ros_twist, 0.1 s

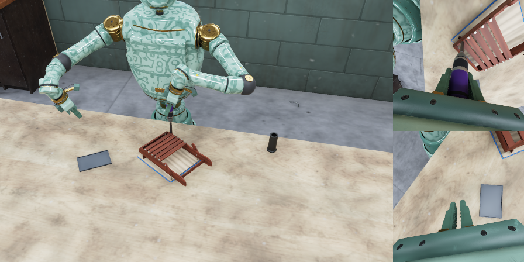R 482 -293 192, -32 27 -91, 65 76 0, 9. L 381 105 204, 4 -35 -93, 100 8 1, 32. Base. Camera 1659 533 1214, -74 -17 -65, -22 98 0

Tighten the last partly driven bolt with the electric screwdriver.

right_twist: {linear: {x: 0.000, y: 0.000, z: 0.000}, angular: {x: 0.00, y: 0.00, z: 0.00}}
right_gripper: {position: 0.010}
left_twist: {linear: {x: -0.005, y: 0.002, z: 0.000}, angular: {x: 0.00, y: 0.00, z: 0.00}}
left_gripper: {position: 0.000}
cmd_vel: {linear: {x: 0.000, y: 0.000}, angular: {z: 0.00}}
